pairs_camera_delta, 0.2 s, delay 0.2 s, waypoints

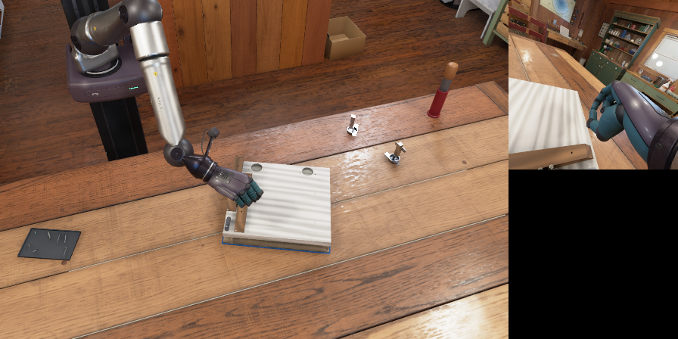R -1 80 1194, 48 62 63, 76 8 -65, 0, tips 18 41 106, 19 53 107, 7 44 68, -10 42 61, -21 40 55. Base. Camera 1087, 1 -68 -74

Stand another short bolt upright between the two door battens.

position x=-13 y=-21 z=+74 rotation rx=-1.2 ry=-19.9 rz=-0.6 thumb thumb_x=-1 thumb_y=+1 thumb_z=-1 index index_x=+1 index_y=-3 index_z=-2 middle middle_x=+0 middle_y=+0 middle_z=-1 ring ring_x=+0 ring_y=+0 ring_z=+0 little little_x=-1 little_y=+0 little_z=-1 | base forward=+0 left=+0 turn_left=+0.0
